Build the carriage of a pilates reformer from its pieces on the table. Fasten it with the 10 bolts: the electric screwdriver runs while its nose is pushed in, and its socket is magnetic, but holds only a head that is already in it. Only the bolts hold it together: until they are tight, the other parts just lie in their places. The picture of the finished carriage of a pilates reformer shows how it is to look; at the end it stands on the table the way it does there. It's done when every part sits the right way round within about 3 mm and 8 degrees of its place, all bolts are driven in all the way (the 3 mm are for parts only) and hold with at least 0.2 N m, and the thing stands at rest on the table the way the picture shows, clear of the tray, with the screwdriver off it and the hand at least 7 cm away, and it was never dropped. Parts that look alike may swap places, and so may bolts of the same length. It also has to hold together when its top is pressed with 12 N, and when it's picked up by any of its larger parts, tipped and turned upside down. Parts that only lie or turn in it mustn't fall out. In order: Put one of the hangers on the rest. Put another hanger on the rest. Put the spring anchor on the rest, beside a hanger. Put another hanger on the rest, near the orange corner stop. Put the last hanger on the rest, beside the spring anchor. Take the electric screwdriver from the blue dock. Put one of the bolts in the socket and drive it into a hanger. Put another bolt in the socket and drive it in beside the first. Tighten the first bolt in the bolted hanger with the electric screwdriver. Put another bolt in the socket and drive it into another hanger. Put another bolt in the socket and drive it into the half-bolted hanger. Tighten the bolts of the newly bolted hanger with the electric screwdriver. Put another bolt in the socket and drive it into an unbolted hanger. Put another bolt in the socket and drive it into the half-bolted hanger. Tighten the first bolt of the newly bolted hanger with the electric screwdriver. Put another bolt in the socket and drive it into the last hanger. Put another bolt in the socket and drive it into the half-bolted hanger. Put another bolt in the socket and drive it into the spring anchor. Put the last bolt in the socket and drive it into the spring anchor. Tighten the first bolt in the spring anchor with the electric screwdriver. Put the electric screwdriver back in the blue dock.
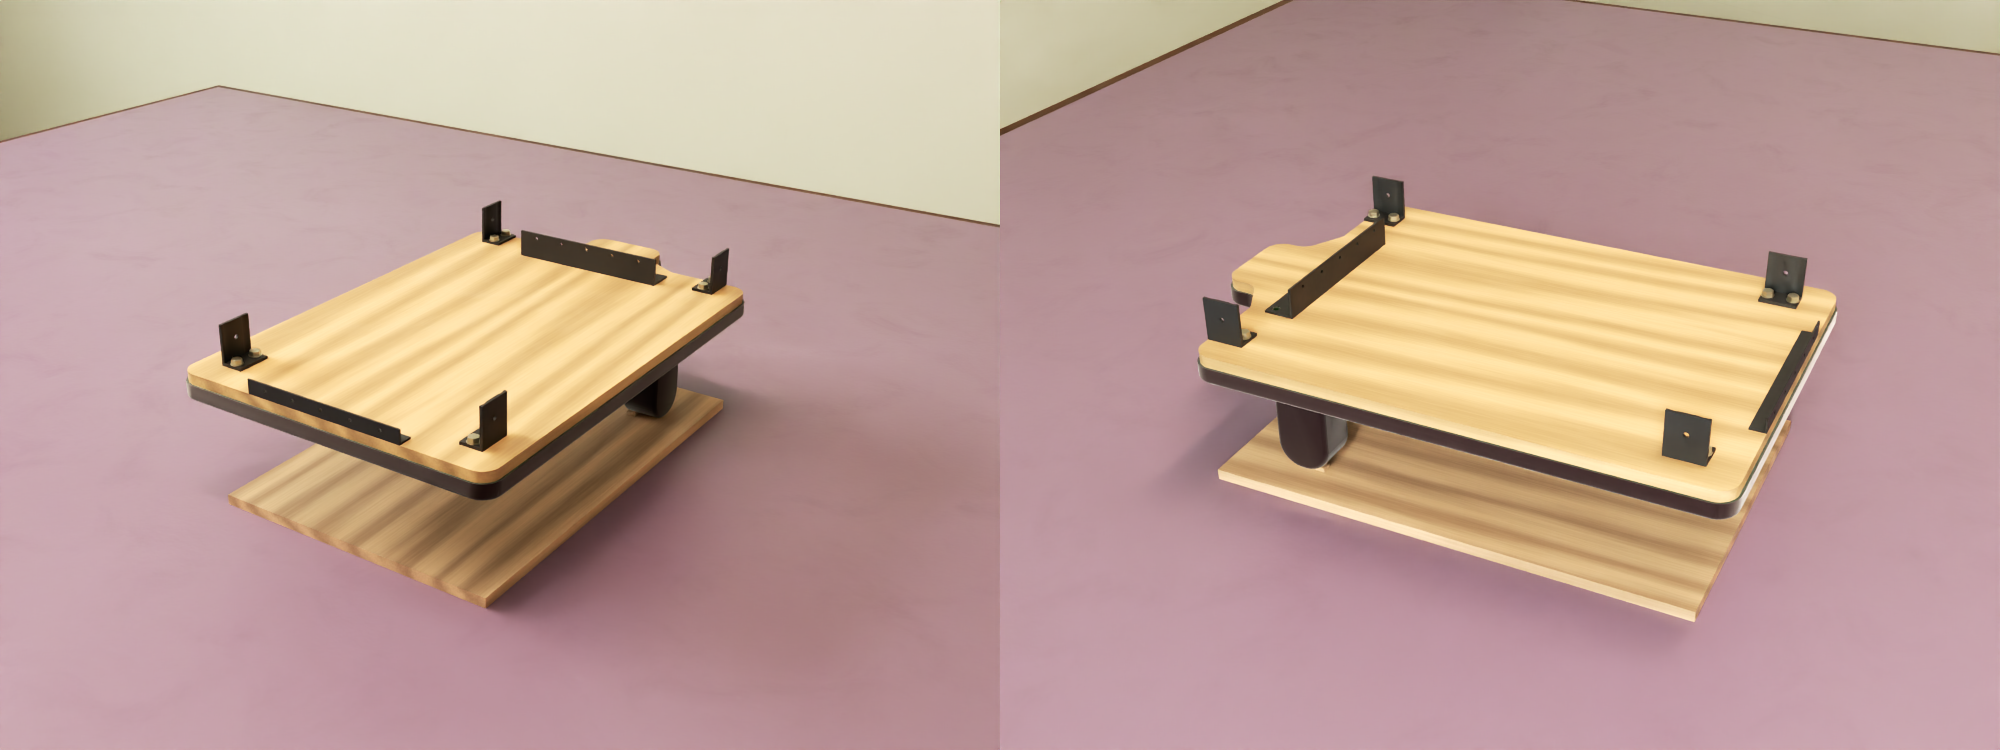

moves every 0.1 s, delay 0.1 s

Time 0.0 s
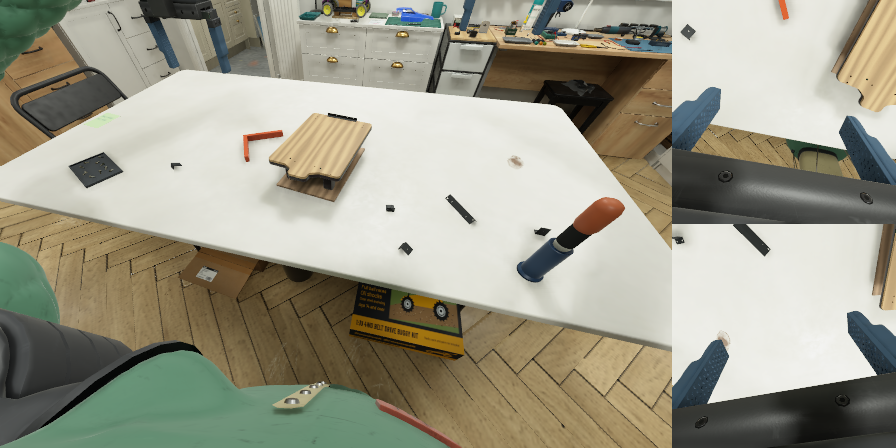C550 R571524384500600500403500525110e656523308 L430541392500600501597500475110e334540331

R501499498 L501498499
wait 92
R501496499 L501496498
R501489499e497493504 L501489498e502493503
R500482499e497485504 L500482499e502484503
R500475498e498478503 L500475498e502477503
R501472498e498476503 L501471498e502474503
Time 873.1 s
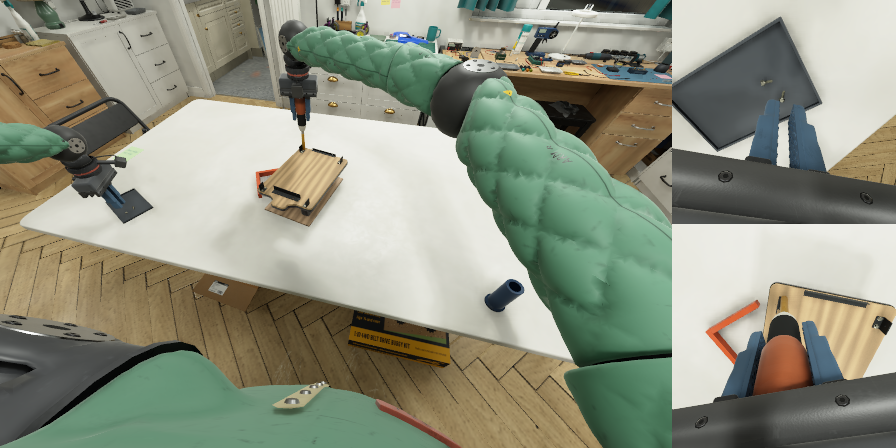C550 R471597451497600502600503496034e556540353 L326638390500600499515499401010e314518280

hold
R501498498
R501503498
R501508498
R500503498
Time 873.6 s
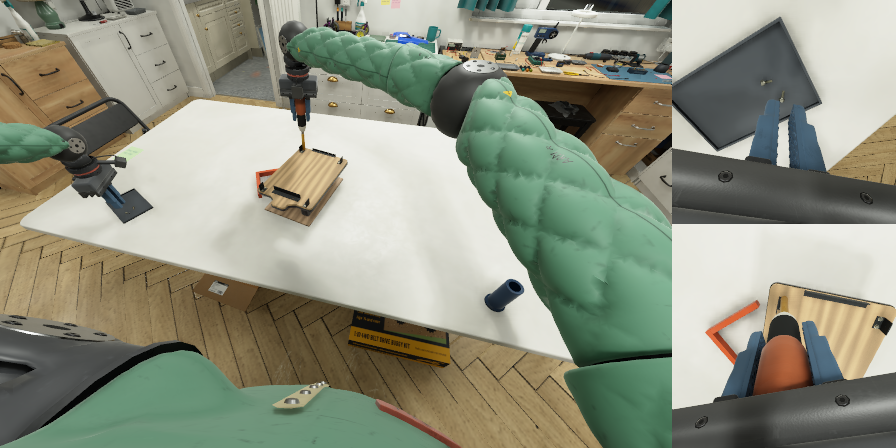C550 R471598452497600503600503496034e556540353 L326637390500600500515500401010e314518280

R500494499500501500500
R500493499500502501500
R501495498500502501500
R502496498500503500500
R502496498501503500500
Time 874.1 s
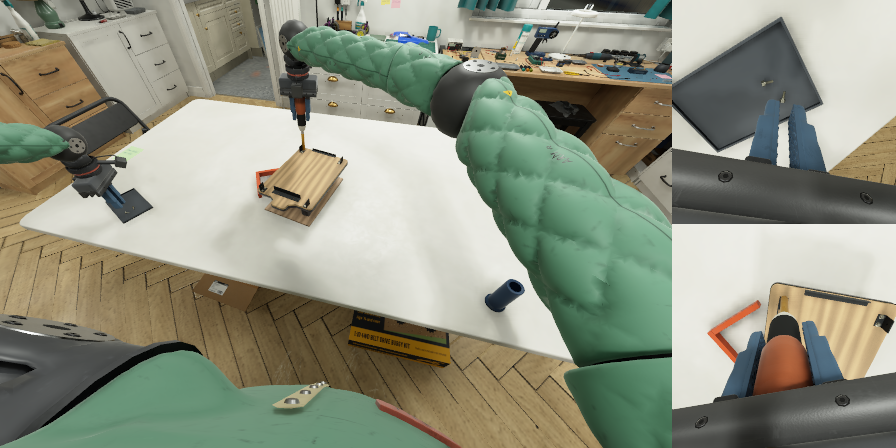C550 R471597451497600502600503494034e556540352 L326638390500600499515499401010e315518280

R501497497500504500500
R501497498500504500500
hold
hold
hold
hold
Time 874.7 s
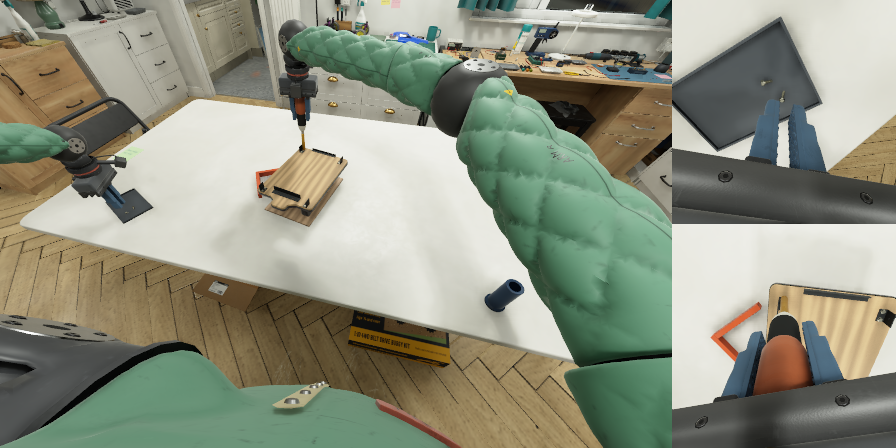C550 R471597451497600503599503488034e556540353 L326638390500600499515499401010e314518280

hold
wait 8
R501503498
R501509498
R501504497
R501495498500501501500
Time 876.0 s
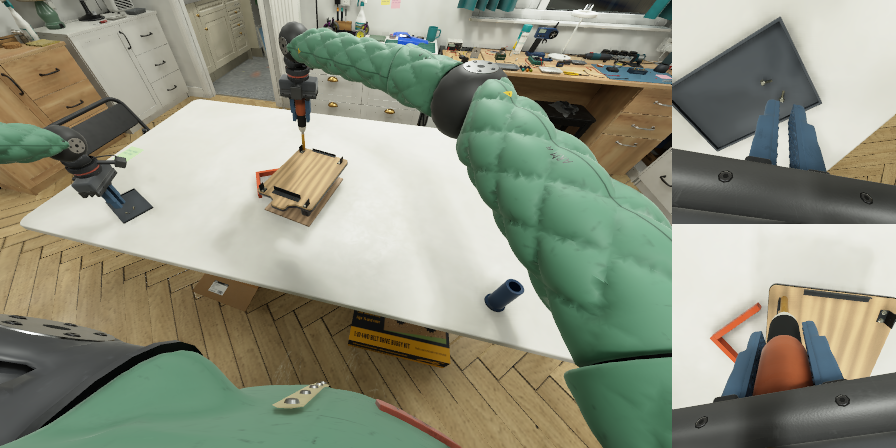C550 R471598452497600503599503488034e557541353 L326637390500600500515500401010e314518280

R500493498500502501500
R500495498500502501500
R500495498500503500500
R501496498500503500500
R501497497500503500500
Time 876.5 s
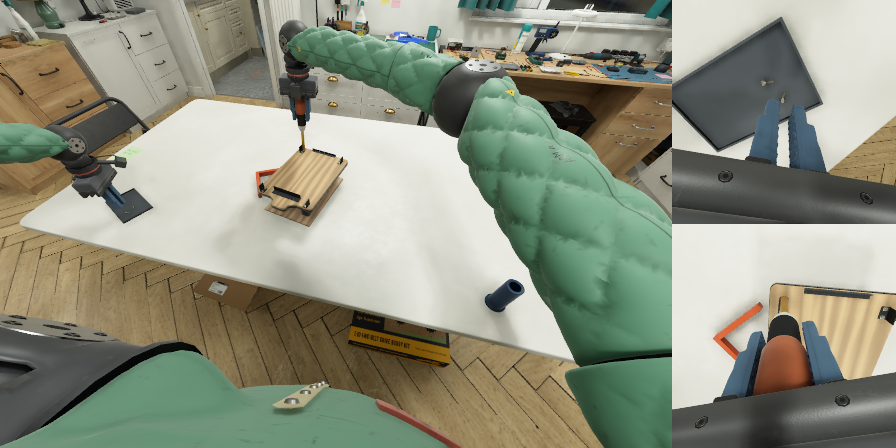C550 R471597451497600503599504486034e557540352 L326638390500600499515499401010e314518280

R502497498500504500500
hold
hold
hold
hold
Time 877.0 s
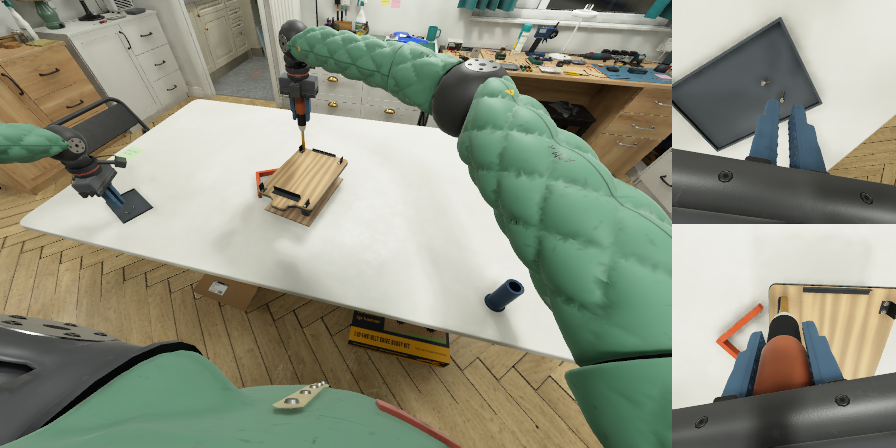C550 R471597451497600502598503480034e557540353 L326638390500600499515499401010e314518280

hold
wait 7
R501500498
R500506498
R500508498
R500501498500501500500
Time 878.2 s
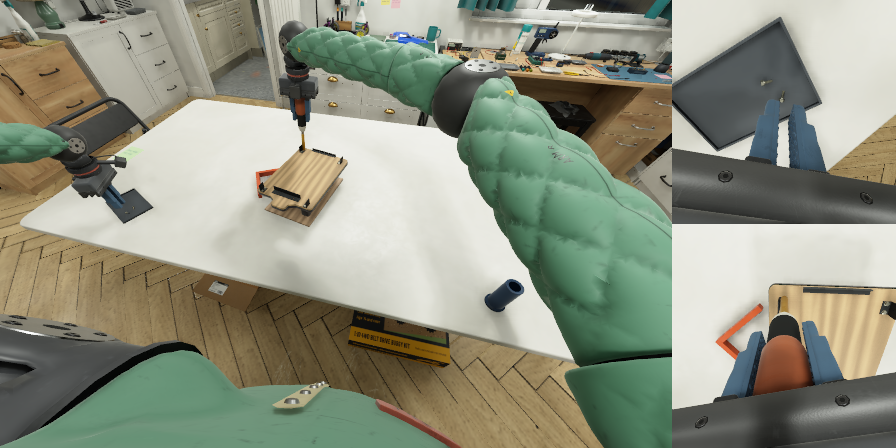C550 R471598451497600503598503480034e557540353 L326637390500600500515500401010e314518280

R501493498
R500494498500502501500
R501496499500503501500
R501496498500503500500
R502496498500503500500
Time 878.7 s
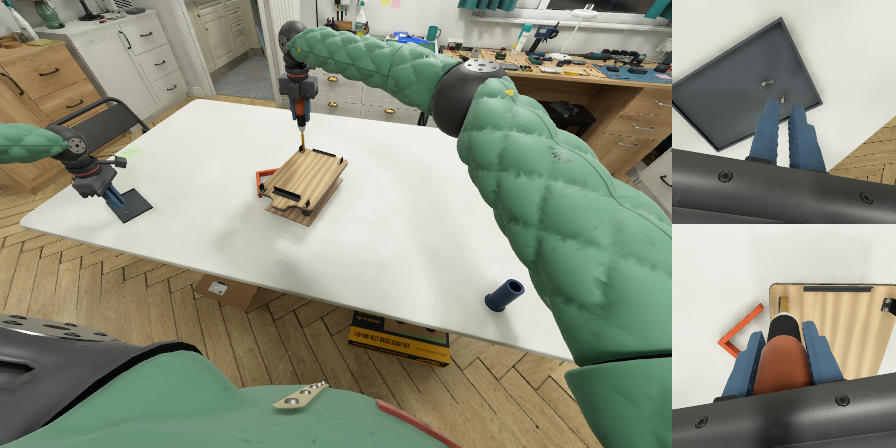C550 R471597451497600502597503477034e557540352 L326638390500600499515499401010e314518280

R501497498500503500500
R501498499500503500500
R501498498
hold
hold
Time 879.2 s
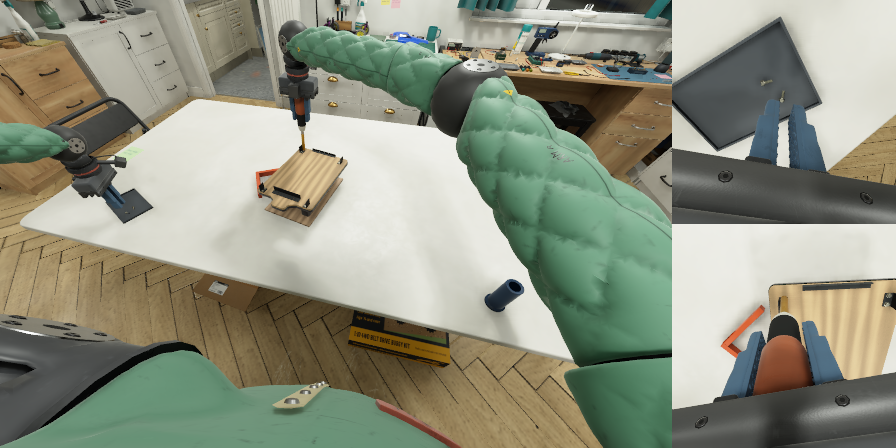C550 R471597451497600502596503473034e557540353 L326638390500600499515499401010e314518280

hold
hold
hold
hold
hold
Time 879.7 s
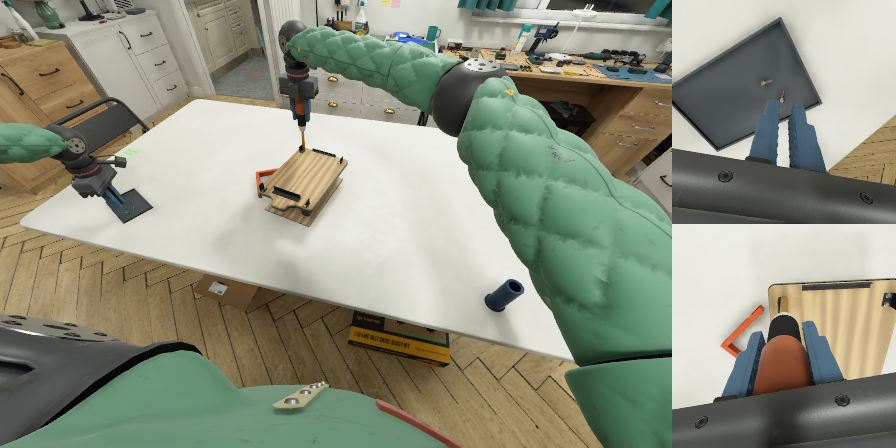C550 R471597451497600502596503473034e557540353 L326638390500600499515499401010e314518280

hold
hold
hold
hold
hold
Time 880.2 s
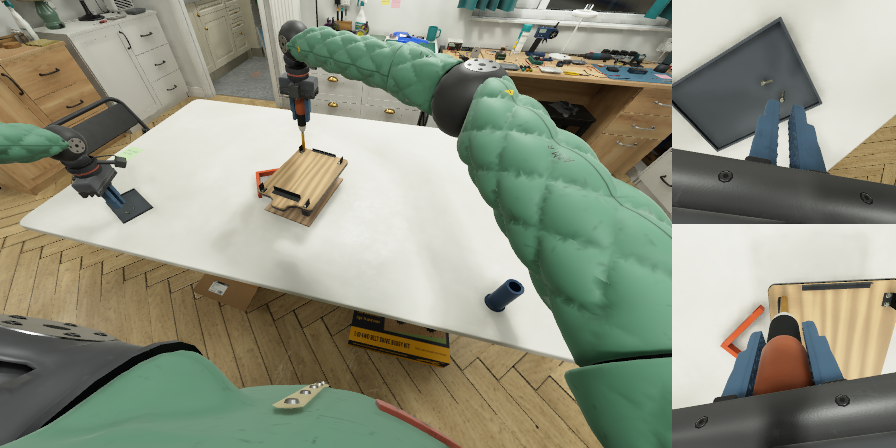C550 R471597451497600502596503473034e557540353 L326638390500600499515499401010e314518280

R501502498
R501509498
R501505498501501500500
R501495498500501500500
R501493498500501501500
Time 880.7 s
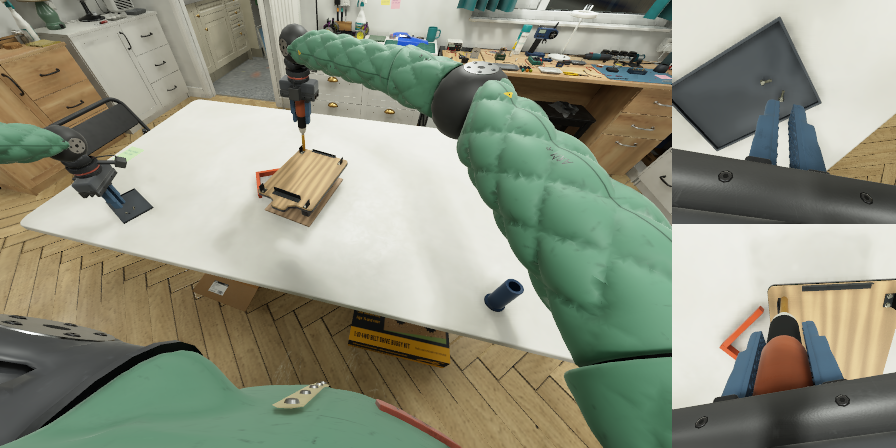C550 R471598451497600503596503473034e557541353 L326637390500600500515500401010e314518280

R501495498500502501500
R501495498500503500500
R500496497500503500500
R500497497500503500500
R501497499500504500500
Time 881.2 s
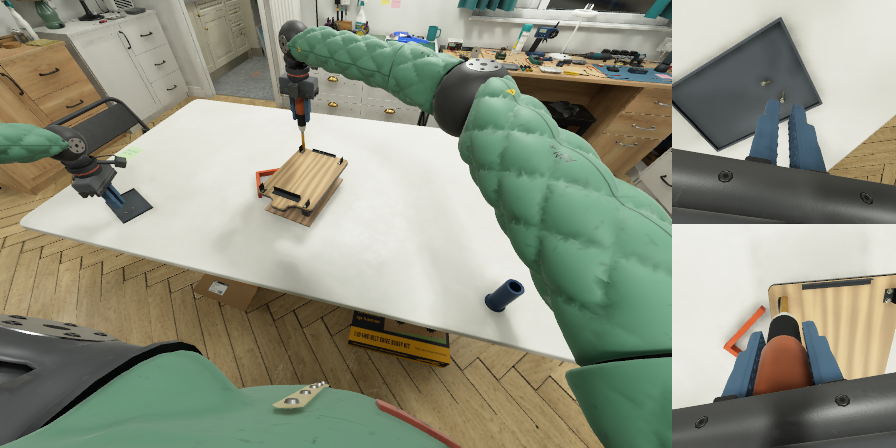C550 R471597451497600502595504469034e557540353 L326638390500600499515499401010e314518280

hold
hold
hold
hold
hold
hold
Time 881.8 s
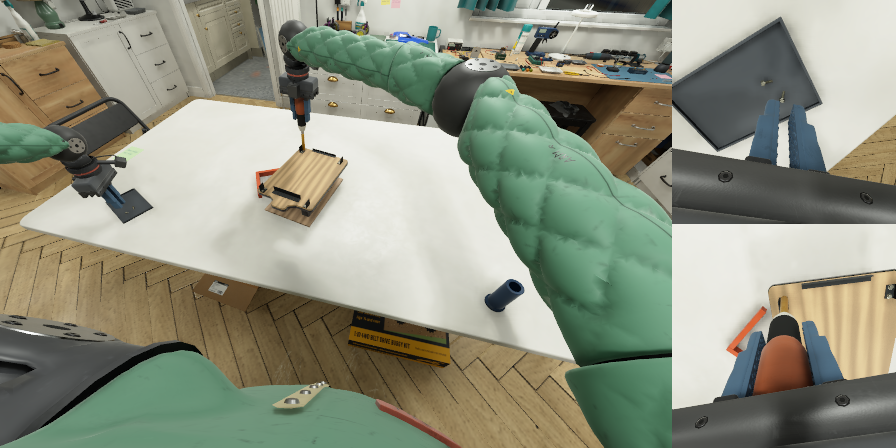C550 R471597451497600502594503465034e557540353 L326638390500600499515499401010e314518280

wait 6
R501498498
R501502498
R501508498500501500500
R501504498
R501495498
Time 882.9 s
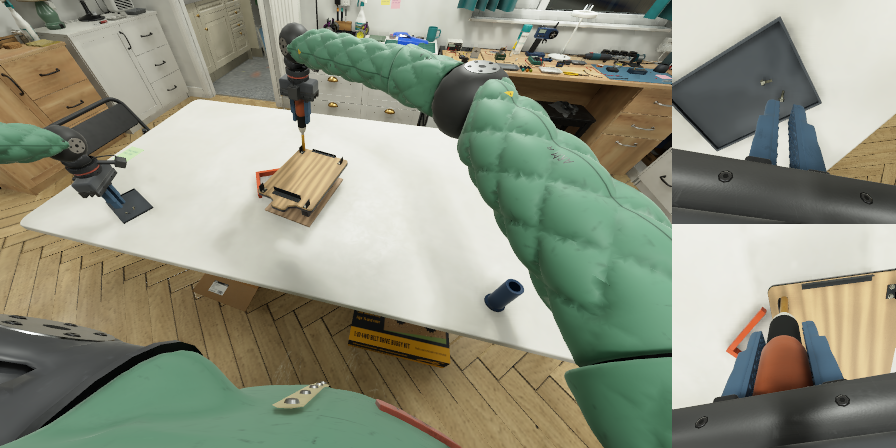C550 R471598451497600503593504465034e557541353 L326637390500600500515500401010e314518280

R500492498500501500500
R500495498501502501500
R501496498500503501500
R502496498500503500500
R501496497500503500500
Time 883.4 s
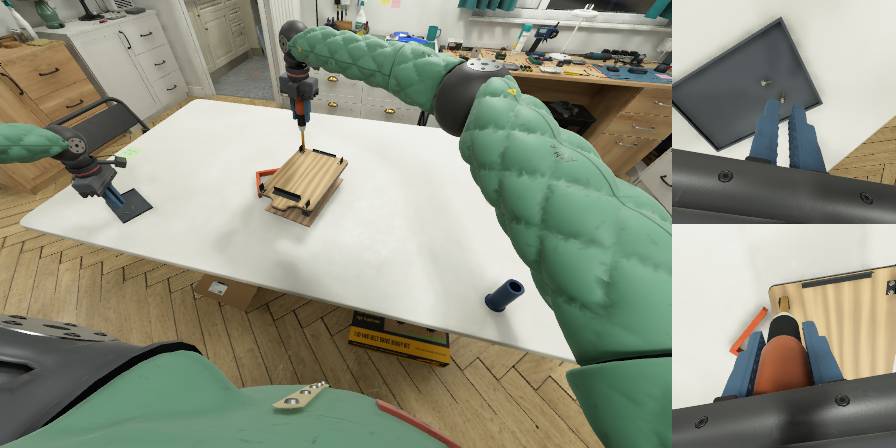C550 R471597451497600502592504461034e558540352 L326638390500600499515499401010e314518280

R501497498500504500500
hold
hold
hold
hold
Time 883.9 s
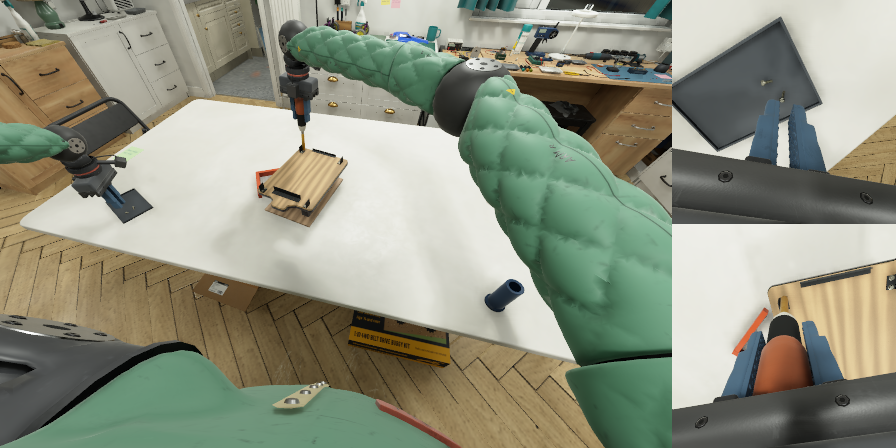C550 R471597451497600502590504458034e557540353 L326638390500600499515499401010e314518280

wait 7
R501497498
R501499498
R500505498
R500508498
R500501498500501500500
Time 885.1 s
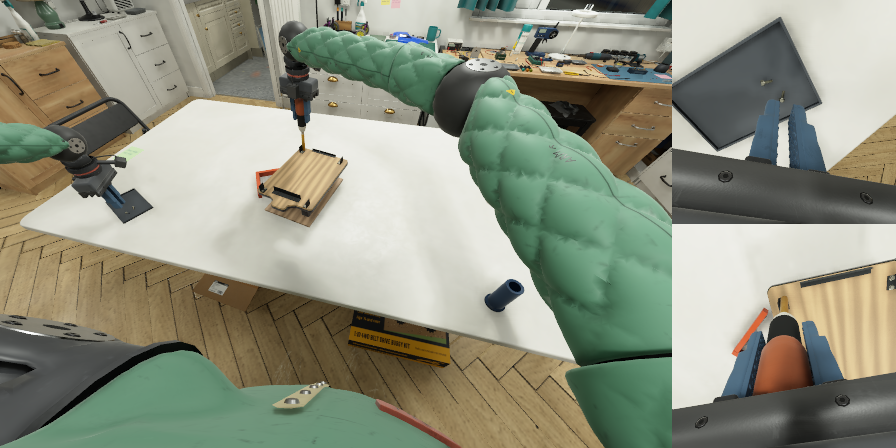C550 R471597451497600502591504458034e557540353 L326638390500600499515499401010e314518280

R500494498
R500494499501502501500
R502495499501503500500
R502496498500503500500
R501496497500503500500
